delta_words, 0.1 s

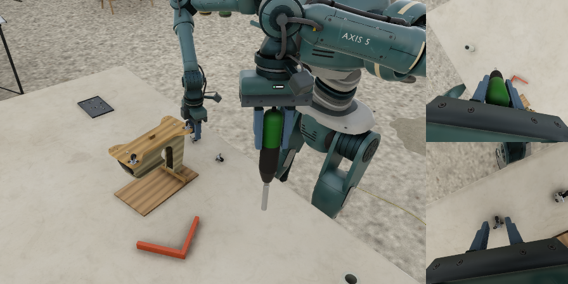R -66 765 1085, 0 100 0, 48 0 -88, 35. L 100 376 510, 1 99 -14, -100 1 -3, 34. Base. Camera 800, 0 60 80, 100 0 0

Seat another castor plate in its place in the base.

R right 1 down 6 tipaway 0 L up 2 close 34
